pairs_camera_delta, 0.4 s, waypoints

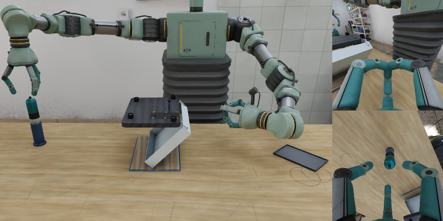R -494 -75 1000, 0 94 34, 95 -11 30, 76, tips 0 -45 146, 40 23 147, -39 23 147. L 209 -3 1022, -68 -21 70, 62 -67 40, 0, tips 0 8 132, 6 -3 131, -7 -4 131. Base. Camera 515, -1 -93 -37

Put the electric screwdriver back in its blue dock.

R: position x=+0 y=+0 z=+0 grip=+1 thumb thumb_x=+0 thumb_y=+0 thumb_z=+0 index index_x=+0 index_y=+0 index_z=+0 middle middle_x=+0 middle_y=+0 middle_z=+0 | L: position x=+6 y=-28 z=-17 rotation rx=+0.0 ry=-0.1 rz=+0.0 grip=+38 thumb thumb_x=+0 thumb_y=+22 thumb_z=+2 index index_x=+20 index_y=-12 index_z=+2 middle middle_x=-20 middle_y=-12 middle_z=+2 | base forward=+0 left=+0 turn_left=+0.0
